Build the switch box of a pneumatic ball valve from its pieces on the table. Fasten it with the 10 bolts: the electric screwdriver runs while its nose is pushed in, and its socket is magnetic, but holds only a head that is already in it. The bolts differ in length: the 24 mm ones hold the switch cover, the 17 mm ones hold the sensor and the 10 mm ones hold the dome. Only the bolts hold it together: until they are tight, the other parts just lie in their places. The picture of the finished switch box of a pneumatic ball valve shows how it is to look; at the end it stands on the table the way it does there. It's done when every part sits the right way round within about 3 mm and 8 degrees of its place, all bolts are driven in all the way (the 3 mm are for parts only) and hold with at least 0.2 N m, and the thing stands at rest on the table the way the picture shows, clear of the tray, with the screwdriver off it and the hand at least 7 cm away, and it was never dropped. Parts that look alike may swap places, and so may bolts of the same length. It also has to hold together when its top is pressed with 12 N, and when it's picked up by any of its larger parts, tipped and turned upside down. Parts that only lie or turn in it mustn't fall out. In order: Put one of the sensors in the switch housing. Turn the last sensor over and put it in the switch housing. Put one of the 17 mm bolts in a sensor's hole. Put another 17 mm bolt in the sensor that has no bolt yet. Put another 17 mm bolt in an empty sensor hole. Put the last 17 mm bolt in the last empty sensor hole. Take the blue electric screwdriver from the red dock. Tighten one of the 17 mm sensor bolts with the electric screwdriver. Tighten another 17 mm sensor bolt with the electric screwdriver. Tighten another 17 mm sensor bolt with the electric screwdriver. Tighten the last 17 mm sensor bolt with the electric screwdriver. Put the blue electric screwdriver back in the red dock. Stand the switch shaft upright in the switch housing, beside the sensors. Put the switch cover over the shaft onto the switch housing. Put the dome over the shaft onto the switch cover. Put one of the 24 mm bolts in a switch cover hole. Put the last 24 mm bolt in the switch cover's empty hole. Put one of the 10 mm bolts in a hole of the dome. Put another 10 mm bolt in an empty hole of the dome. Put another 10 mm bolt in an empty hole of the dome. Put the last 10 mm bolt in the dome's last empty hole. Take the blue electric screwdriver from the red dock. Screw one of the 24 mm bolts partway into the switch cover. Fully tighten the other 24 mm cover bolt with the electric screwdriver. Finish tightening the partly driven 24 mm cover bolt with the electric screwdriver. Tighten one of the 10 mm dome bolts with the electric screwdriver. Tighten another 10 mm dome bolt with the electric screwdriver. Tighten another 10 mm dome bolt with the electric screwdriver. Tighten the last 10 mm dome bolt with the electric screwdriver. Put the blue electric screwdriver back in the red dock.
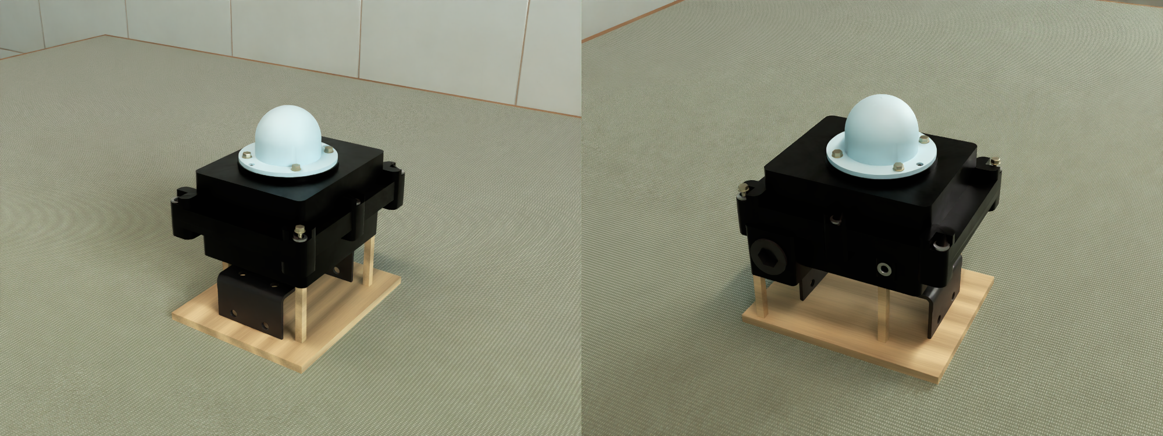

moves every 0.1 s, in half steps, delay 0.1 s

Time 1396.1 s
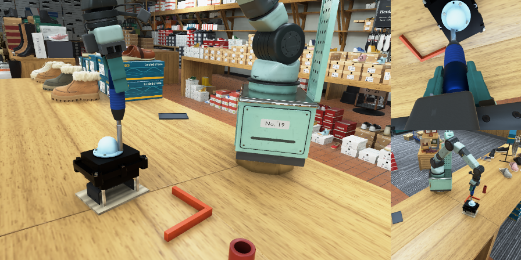C518 R460525403517598510451500587034e508430441

hold
hold
hold
hold
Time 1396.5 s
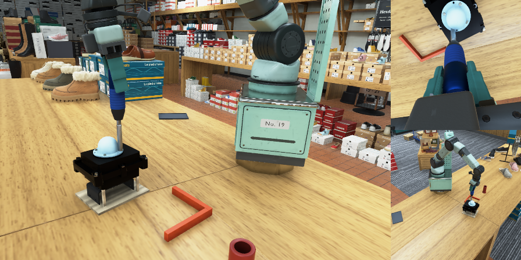C518 R460525403517598510451500587034e508430441

hold
hold
hold
hold
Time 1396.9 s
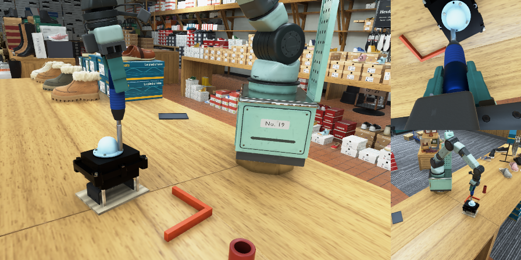C518 R460525403517598510451500587034e508430441

hold
hold
hold
hold
hold
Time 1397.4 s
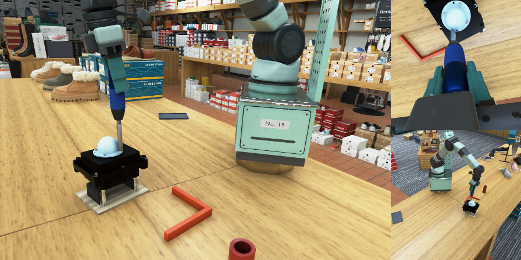C518 R460525403517598510451500587034e508430441

hold
hold
hold
hold
